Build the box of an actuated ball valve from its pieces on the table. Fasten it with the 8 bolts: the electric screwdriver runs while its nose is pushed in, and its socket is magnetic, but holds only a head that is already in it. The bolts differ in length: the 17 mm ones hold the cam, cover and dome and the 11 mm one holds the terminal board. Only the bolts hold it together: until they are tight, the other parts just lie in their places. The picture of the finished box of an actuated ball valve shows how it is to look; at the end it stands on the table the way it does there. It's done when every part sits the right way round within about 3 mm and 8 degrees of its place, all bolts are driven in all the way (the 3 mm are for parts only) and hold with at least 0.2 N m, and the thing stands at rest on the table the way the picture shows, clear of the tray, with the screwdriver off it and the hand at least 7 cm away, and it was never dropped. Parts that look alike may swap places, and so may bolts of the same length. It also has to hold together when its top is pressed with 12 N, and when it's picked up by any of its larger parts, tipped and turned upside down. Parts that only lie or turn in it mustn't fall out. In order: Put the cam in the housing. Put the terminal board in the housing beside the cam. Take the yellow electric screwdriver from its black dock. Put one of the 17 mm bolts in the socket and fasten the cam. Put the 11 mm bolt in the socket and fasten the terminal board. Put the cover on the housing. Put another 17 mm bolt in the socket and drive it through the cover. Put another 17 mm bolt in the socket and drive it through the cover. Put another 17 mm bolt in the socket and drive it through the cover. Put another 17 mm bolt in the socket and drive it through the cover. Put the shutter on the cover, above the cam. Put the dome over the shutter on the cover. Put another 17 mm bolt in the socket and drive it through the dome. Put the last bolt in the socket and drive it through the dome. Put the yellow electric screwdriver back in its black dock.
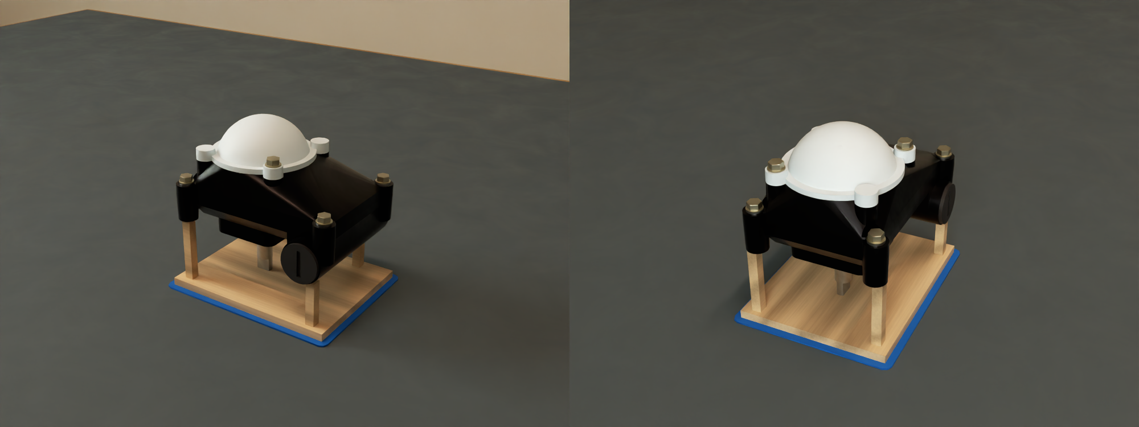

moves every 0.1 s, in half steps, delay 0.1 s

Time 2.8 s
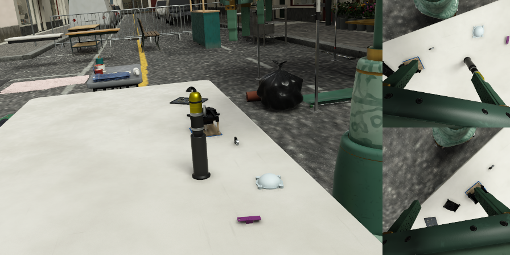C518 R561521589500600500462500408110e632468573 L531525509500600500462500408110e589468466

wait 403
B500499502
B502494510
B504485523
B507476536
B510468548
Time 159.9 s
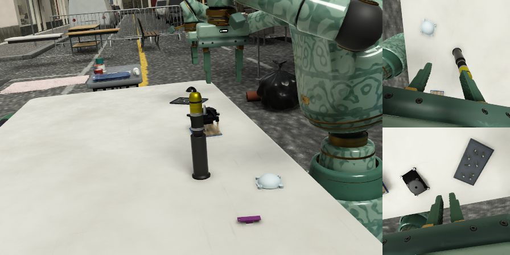C518 R501561653500600500485501599014e558529690 L516546470498600506400498494058e577517435

L511546413496502500500
L512556414496502500500
L512564421496504500500
L510570429496504500500
L507574434
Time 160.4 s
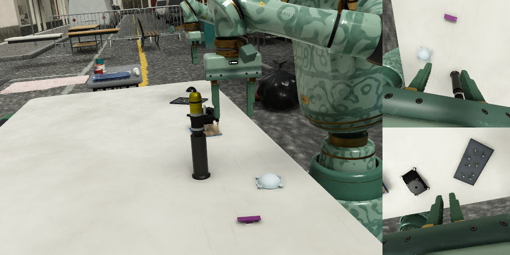C518 R501561653500600500485501599014e558529690 L518561446499600503400499498058e588523431

L506578436496502500500
L506580440496504500500
L505578451
L503572463497502501500
L499562479497502501500
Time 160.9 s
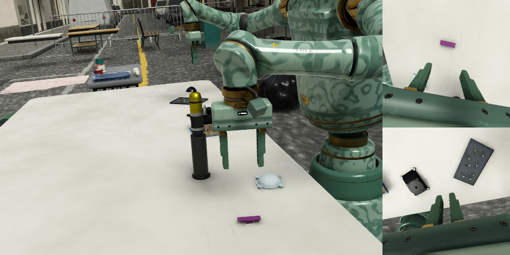C518 R501561653500600500485501599014e558529690 L520582429500600501400500501058e593531431

L499548493
L501534498
L503520499
hold
hold
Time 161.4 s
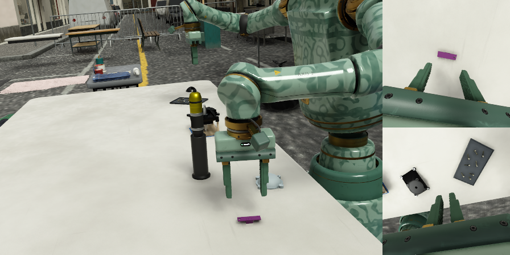C518 R501561653500600500485500599014e558529690 L521594426500600500400500502058e593535432

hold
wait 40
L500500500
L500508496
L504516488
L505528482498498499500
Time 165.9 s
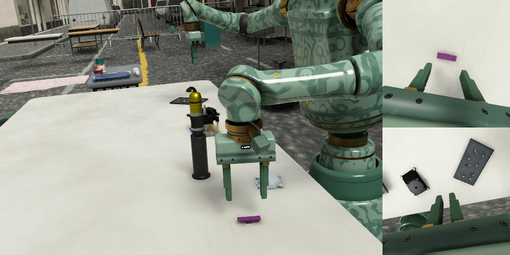C518 R501561653500600500485500599014e558529690 L521596425500600500400500502058e593536432

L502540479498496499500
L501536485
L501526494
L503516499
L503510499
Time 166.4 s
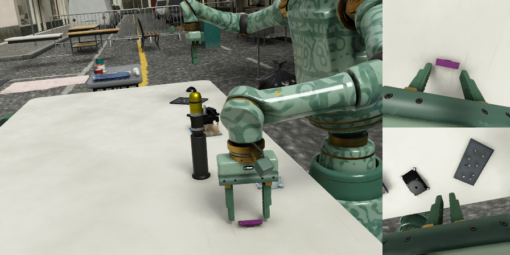C518 R501561653500600500485500599014e558529690 L521605422500600499400500500058e592539434

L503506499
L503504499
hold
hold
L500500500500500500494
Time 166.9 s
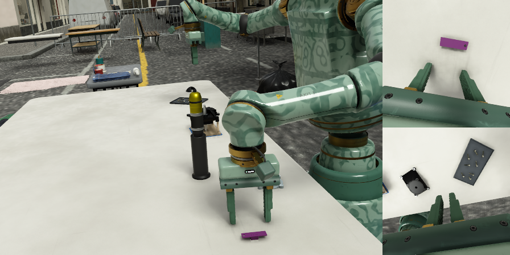C518 R501561653500600500485500599014e558529690 L521606422500600499400500500058e592540434

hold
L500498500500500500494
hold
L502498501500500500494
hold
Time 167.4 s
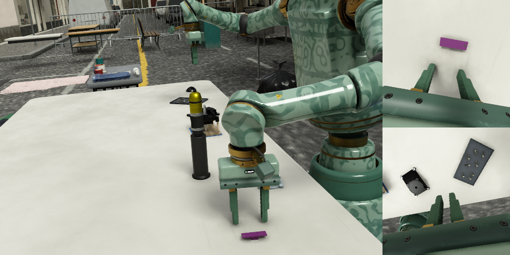C518 R501561653500600500485500599014e558529690 L521606422500600499400500500040e592540434

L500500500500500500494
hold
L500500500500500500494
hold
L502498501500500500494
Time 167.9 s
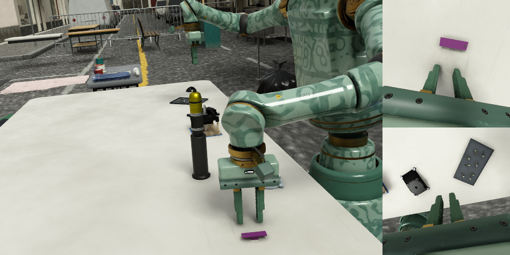C518 R501561653500600500485500599014e558529690 L521606422500600499400500500028e592540434

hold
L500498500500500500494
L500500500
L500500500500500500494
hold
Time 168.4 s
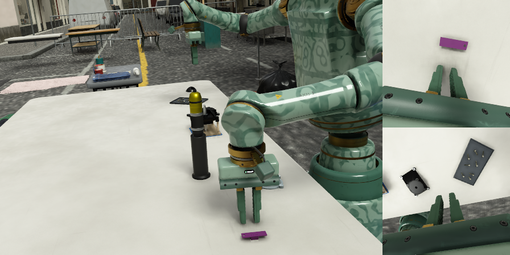C518 R501561653500600500485500599014e558529690 L521606422500600499400500500010e592540434

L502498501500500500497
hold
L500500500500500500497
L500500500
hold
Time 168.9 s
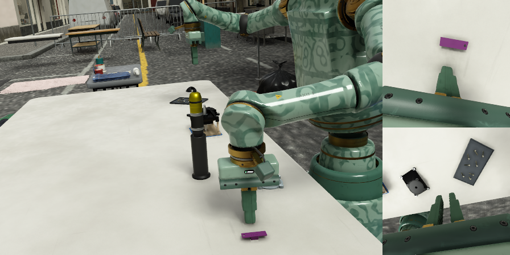C518 R501561653500600500485500599014e558529690 L521606422501600499400501500000e592540434

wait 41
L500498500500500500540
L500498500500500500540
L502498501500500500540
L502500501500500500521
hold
